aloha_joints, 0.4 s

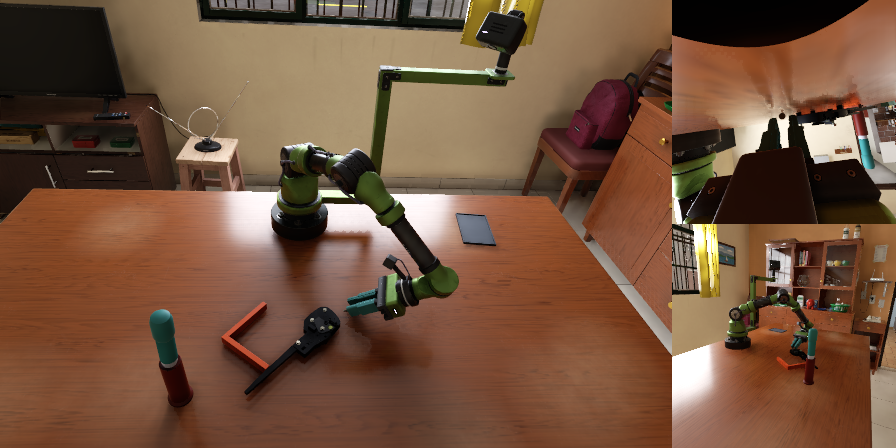R joints -22 62 28 82 -97 128 -59, 353 136 23, -14 -85 -51, 99 -16 0, 15. Camera 1037 26 797, -79 7 -61, 4 100 5
[-0.382, 1.089, 0.487, 1.423, -1.697, 2.237, -1.024, 0.16]

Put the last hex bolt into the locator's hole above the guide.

[-0.383, 1.099, 0.487, 1.419, -1.696, 2.230, -1.016, 0.16]
